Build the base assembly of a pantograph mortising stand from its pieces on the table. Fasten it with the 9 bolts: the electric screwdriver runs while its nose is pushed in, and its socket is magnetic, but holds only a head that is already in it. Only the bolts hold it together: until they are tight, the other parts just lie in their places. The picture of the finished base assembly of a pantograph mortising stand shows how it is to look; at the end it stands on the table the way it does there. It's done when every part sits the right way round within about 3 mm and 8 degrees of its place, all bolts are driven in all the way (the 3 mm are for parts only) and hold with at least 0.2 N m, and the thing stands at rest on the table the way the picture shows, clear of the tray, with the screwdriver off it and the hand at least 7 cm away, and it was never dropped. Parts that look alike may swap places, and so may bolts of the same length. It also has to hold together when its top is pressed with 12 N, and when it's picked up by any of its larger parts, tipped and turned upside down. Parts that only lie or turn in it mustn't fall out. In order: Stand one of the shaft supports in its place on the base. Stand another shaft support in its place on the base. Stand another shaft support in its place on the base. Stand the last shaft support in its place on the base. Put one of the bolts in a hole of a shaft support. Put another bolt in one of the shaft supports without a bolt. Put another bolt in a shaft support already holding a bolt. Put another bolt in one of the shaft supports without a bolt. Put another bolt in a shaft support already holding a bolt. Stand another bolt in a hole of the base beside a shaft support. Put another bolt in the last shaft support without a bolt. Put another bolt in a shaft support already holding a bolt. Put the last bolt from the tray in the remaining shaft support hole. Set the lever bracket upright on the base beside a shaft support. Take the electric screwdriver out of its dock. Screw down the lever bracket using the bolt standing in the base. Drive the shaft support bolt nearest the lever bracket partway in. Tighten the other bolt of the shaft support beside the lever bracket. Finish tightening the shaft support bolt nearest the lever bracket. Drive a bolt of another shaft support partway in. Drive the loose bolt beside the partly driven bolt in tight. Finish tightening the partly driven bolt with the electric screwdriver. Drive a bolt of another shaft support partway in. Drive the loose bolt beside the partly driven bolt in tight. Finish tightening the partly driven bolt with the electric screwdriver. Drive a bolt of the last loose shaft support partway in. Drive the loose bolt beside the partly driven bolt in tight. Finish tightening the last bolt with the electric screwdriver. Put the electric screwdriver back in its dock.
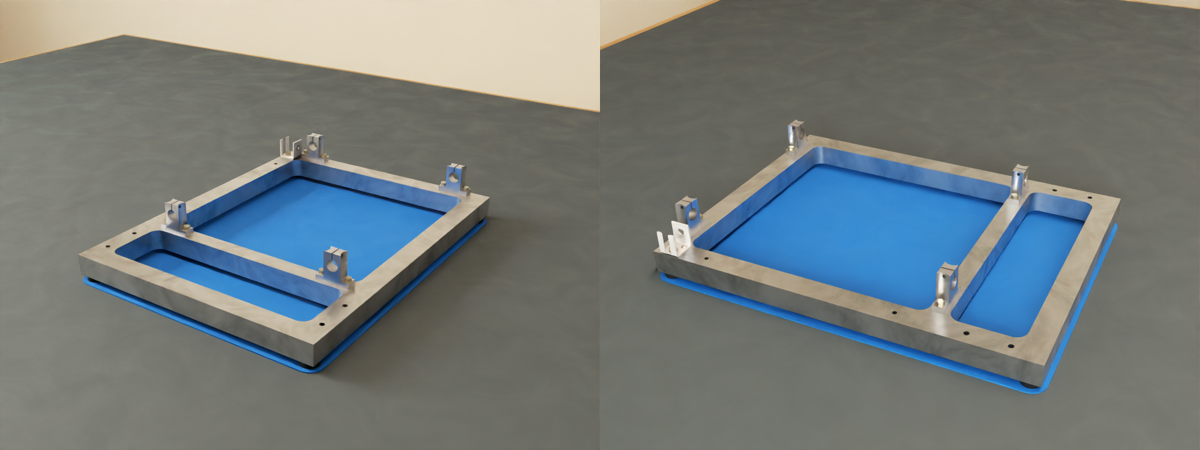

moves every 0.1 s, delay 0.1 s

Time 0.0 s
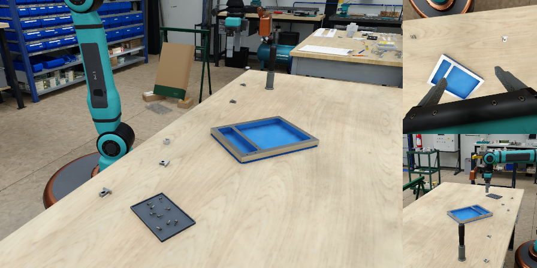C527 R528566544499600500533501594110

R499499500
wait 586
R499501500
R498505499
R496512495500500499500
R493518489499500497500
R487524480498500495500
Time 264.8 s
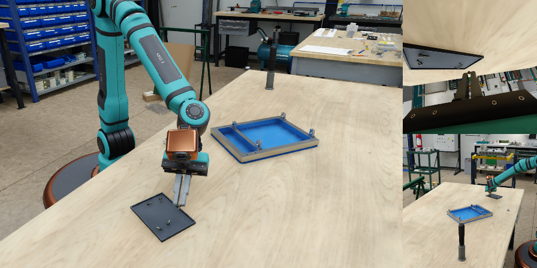C527 R485622395488562422599501485006

R525482563521489498500
R526485565522489498500
R526488567522489499500
R527490568523489500500
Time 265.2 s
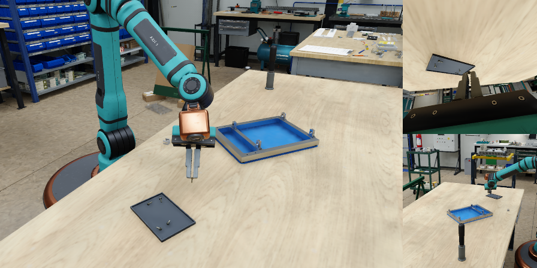C527 R494615417498579439600501498006

R528492569523489501500
R529493568523489501500
R529494568523489502500
R528494567523489502500
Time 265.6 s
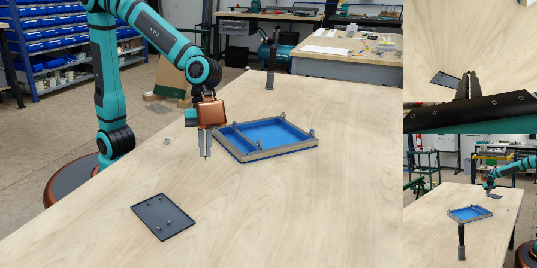C527 R503613438503592460599501510006

R528495567523489503500
R527495566523489504500
R527497566523489505500
R526499567523489506500
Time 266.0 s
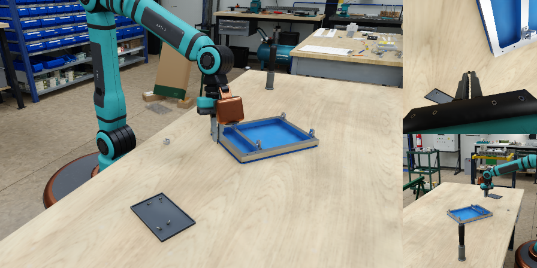C527 R512612459503599484597501522006

R526501568522489507500
R526502568522489507500
R527503568522489508500
R527504568521490508500
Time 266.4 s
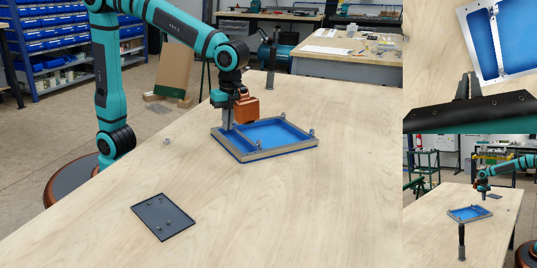C527 R521612481496600507594501535006

R524509564520490508500
R521513557517492508500
R514520541513494506500
R509524526508497504500
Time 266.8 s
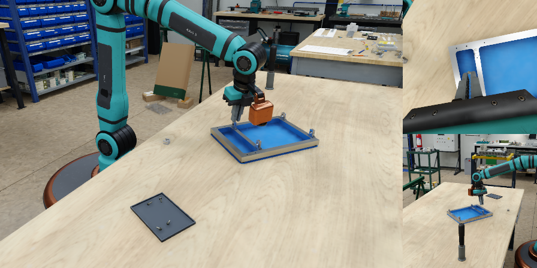C527 R528614499487596525590501544006

R503524513
R500520505502500501500
R499512502
hold
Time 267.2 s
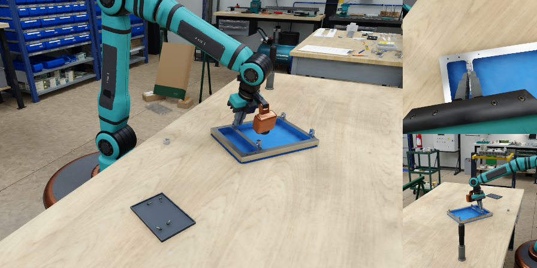C527 R531622505483593531589501546006

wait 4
R499499500
hold
hold
hold
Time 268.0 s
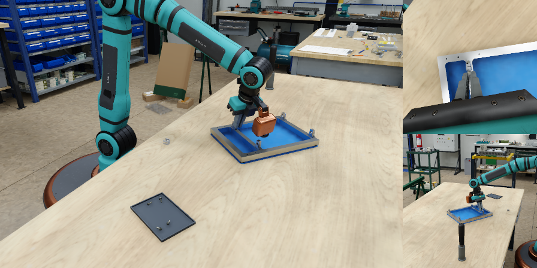C527 R530624505483593532589501546006

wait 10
R499499501
R499500502
R499501503
R499501502
hold
R499500500
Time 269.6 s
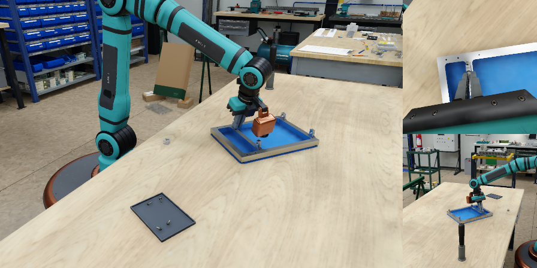C527 R530624506483593532589501546006

R499500500
hold
R499501501
R500501501
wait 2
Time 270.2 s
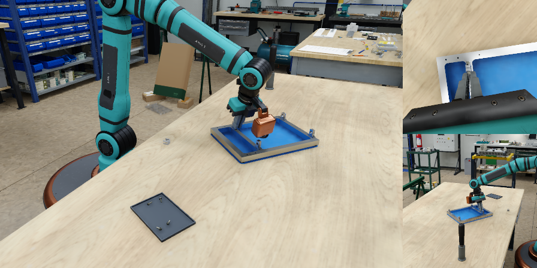C527 R530625506483593532589501546006

R499500500
R499500500
R499501500
R500501500
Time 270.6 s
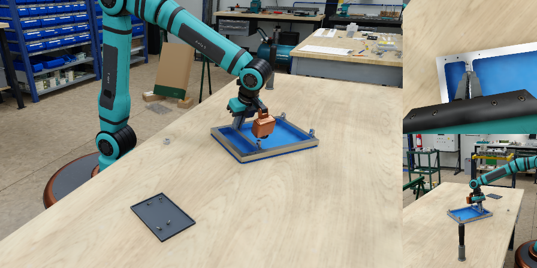C527 R530625506483593532589501546006

R500502501
hold
R499501501
hold
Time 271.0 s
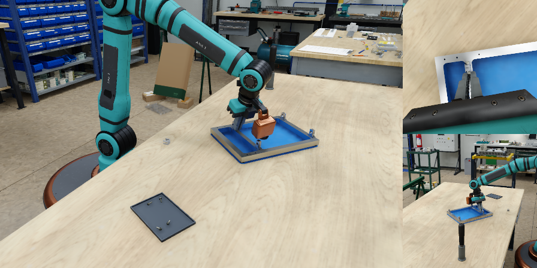C527 R530626506483593532589501546006

hold
hold
hold
hold
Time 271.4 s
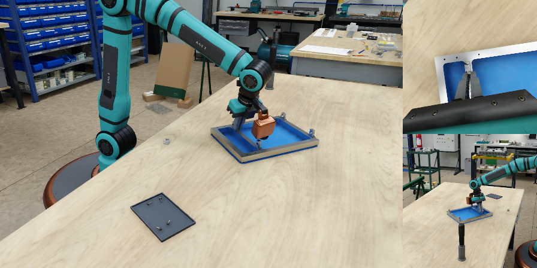C527 R530626506483593532589501546006

R499500500500499500514
R499500500500499500505
hold
hold
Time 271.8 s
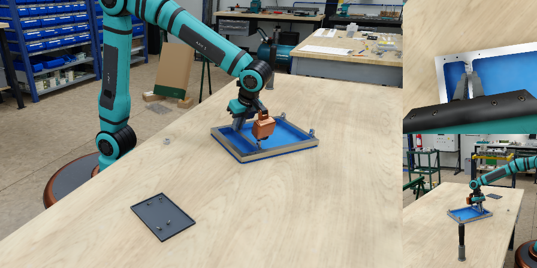C527 R530626506483593532588500547011

hold
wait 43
R499495501
R499490501
R498482499499500500500
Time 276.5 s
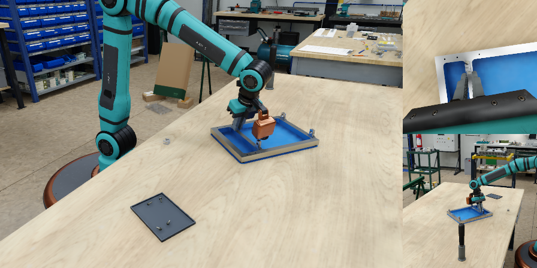C527 R530625506482593532588501547011

R497475497498498499500
R493474490497494498500
R487477483495489497500
R483484474492485495500
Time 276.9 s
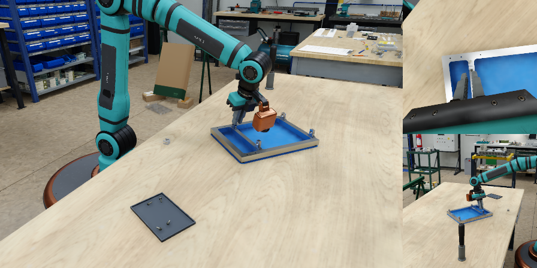C527 R529619504483594529587501550011

R480489469490482493504
R478494467490480492500
R477496467490479491497
R476497466490479491500
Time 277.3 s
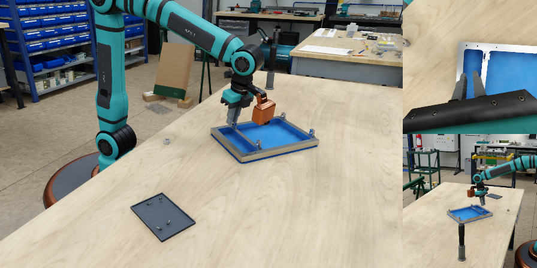C527 R522615493486598515573500568012

R476497466491479490500
R476496466491479490500
R476497466492479489500
R476497465492479489500
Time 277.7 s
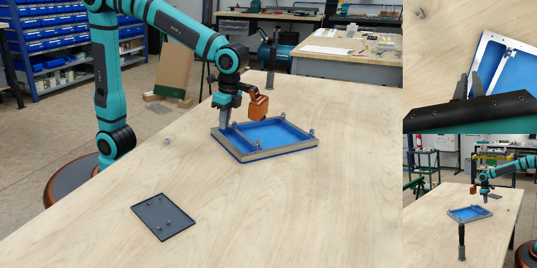C527 R515615482495600503555500584012

R476498465493479488500
R476499465494479488500
R477500465494480488500
R477500465495480487500
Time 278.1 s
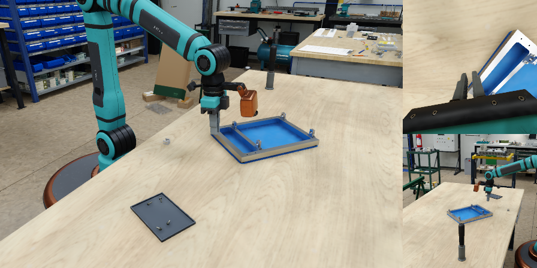C527 R508615472507600498536500593012

R476500465496479487500
R475500466497479487500
R475500467497479487500
R476500467498479487500
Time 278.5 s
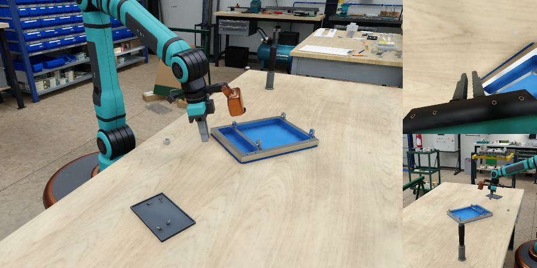C527 R499615459524597498510500599012

R476500467499479487500
R476501466500479487500
R476501465501480487500
R476502465502479487500
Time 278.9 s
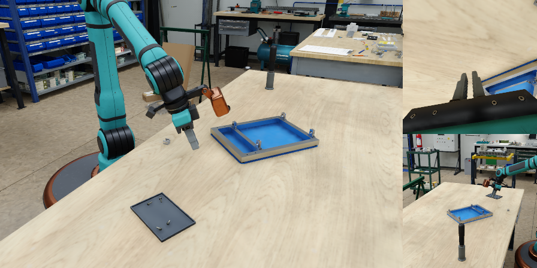C527 R492616448538592505487500599012

R477502465503479487500
R477502465503479488500
R477502465504479488500
R476502466505479488500
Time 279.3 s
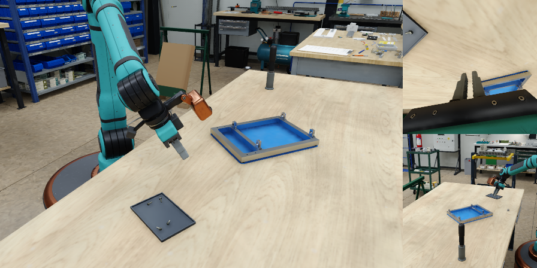C527 R485617438547587517467500594012

R477501466506479488500
R476500466507479489500
R476500467507479490500
R476500467508479490500
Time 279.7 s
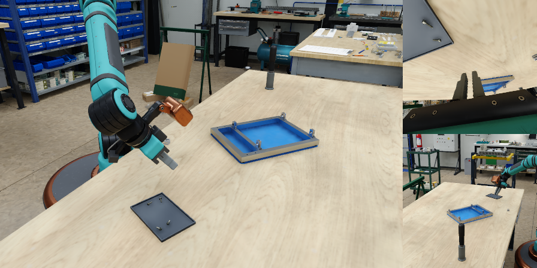C527 R477617425552577537443500582012

R477500467509479490500
R478501467509480491500
R478501468509481492500
R480501472508483493500
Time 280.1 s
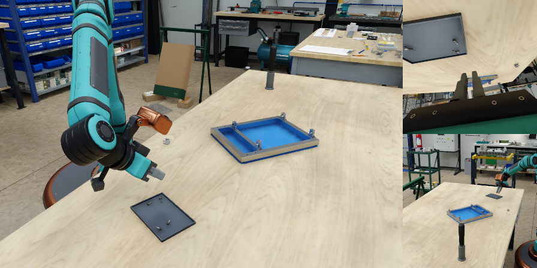C527 R470618414550567555426500567012

R483501476508485495500
R488501483506489496500
R492500489504492498500
R495499494502495499500
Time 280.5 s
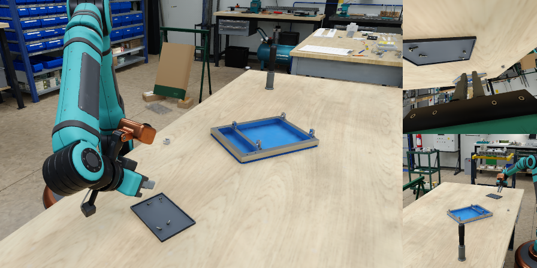C527 R465618407545560567417500556012

hold
hold
hold
hold
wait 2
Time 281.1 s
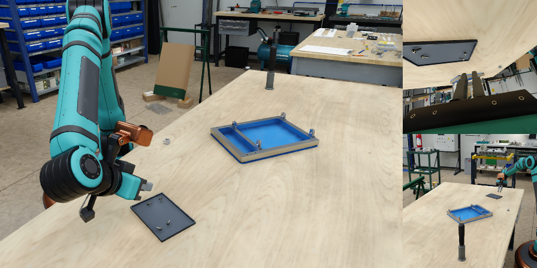C527 R464618406543559568416499554012

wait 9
R500501501
R501504502
R501510502
R501515502
R500520502
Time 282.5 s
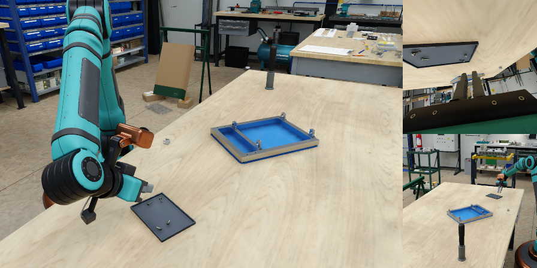C527 R465621407543559568416499554012

R500523501
R500522502
R500517501
R500511501
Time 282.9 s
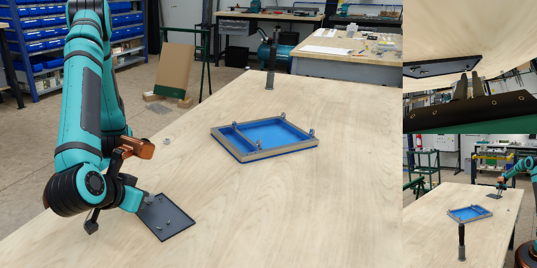C527 R465629407543559568416499554012

R499507501500500499500
R499504501
hold
R500500501
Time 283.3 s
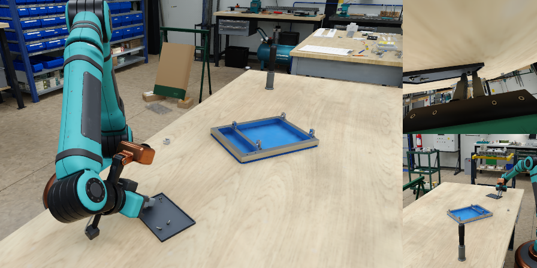C527 R465631407543559568416500554012

hold
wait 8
R499499501500500500488
hold
hold
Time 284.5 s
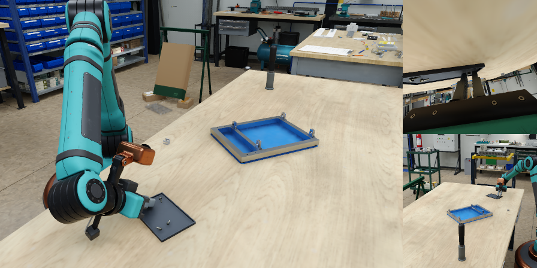C527 R465631407544558568416500554007

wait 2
R500496501
R500491501
R502483505499500501500
R504475510497498502500
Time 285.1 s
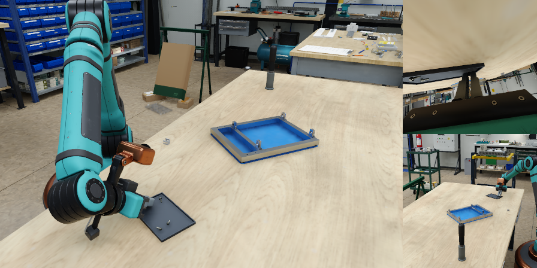C527 R465630407543558568416500554006

R510472521493495504500
R516472534489492506500
R521476545486489507500
R525479551484487508500
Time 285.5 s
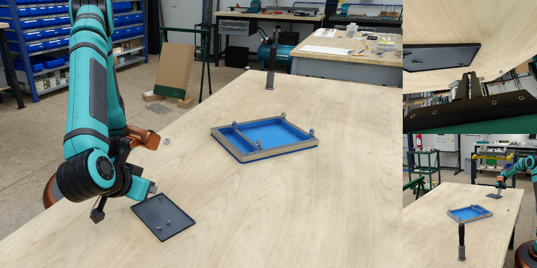C527 R469622414537566566413500549006

R526483554482486508500
R527486556481486508500
R527487557481486507500
R526488558481486506500
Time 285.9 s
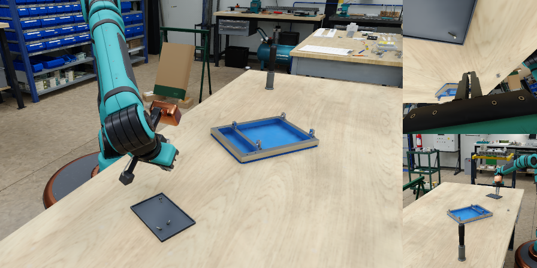C527 R477617431520581556406499535006

R526489556481486505500
R526491555480486504500
R526493554480486503500
R525495554480486502500
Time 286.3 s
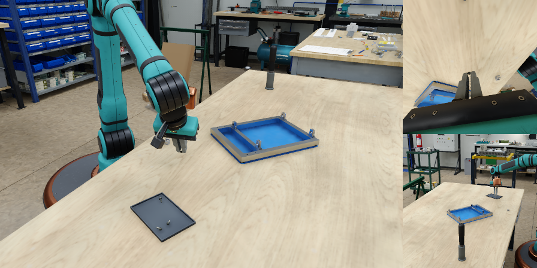C527 R485614447508591541402499521006

R526495555480486501500
R527496555480486500500
R528496556480486500500
R529497556480486499500
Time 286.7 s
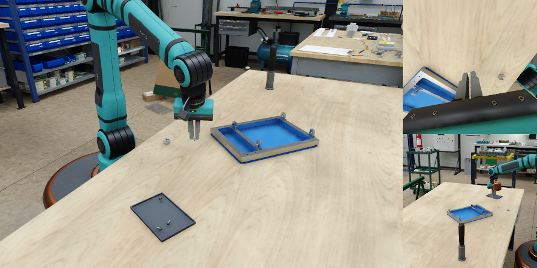C527 R495613466500599517400500504006

R529498555480486498500
R528500555480486497500
R528500555480486497500
R528502557481486496500
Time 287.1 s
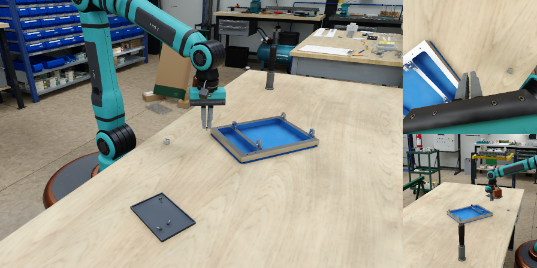C527 R504613482500600497401500490006

R528503558481485495500
R527504557481485494500
R525507554482486494500
R523510549484487494500
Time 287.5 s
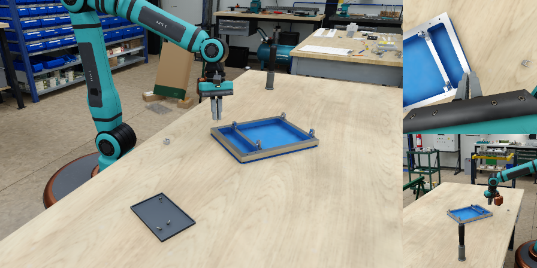C527 R514614502508596472404499472006

R518517539488490495500
R511523527492493496500
R505525515
R501522507
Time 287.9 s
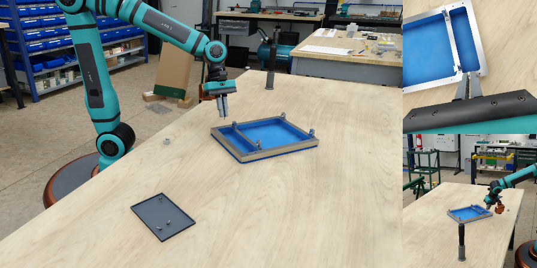C527 R520620514516590460408500462006

R499514502
hold
R499502500
hold
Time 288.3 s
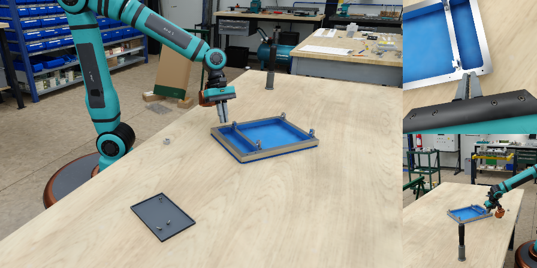C527 R520625515517590460408500461006

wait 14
R499500500
R499501500
R499502500
hold
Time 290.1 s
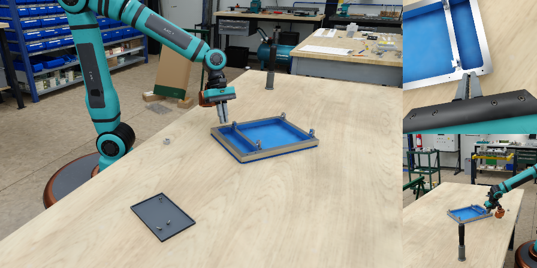C527 R520625515517590460408500461006

R499501500
hold
R499500500
R499500500
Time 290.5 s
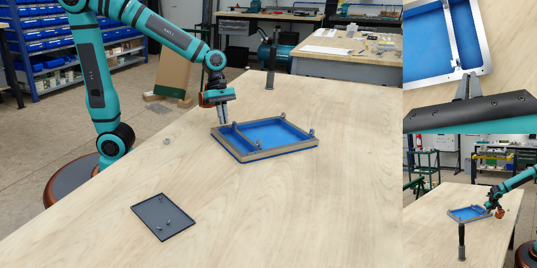C527 R520626515517590460408500461006

hold
R499501501
hold
hold
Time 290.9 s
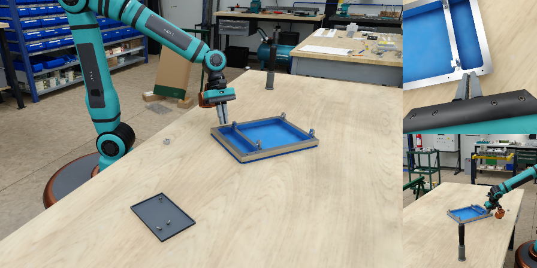C527 R520626515517590460408500461006

R499499500
hold
hold
hold
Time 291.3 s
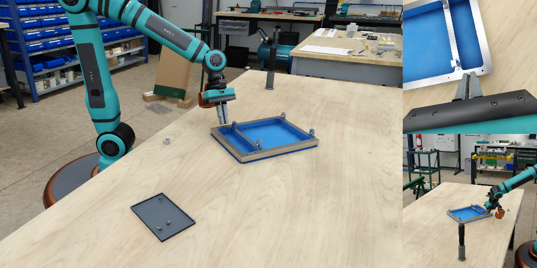C527 R520626515517590460408500461006

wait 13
R500498500
R499497501
hold
hold
hold
